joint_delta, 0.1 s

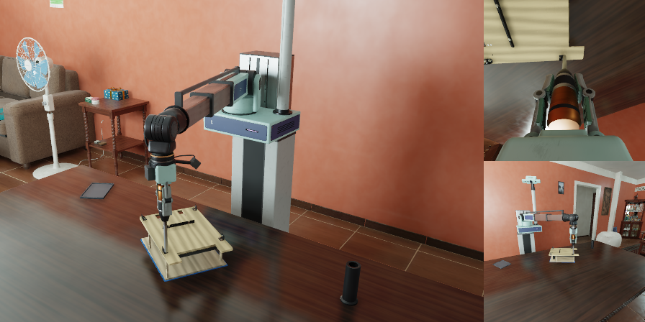R joints -21 92 215 215 1 -91 50, 887 320 226, 2 2 -100, 49 87 3, 34. Torso joints 690. Base. Camera 1729 1131 792, -78 -52 -35, -56 83 3

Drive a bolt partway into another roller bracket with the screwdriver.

R500500500500500498500466
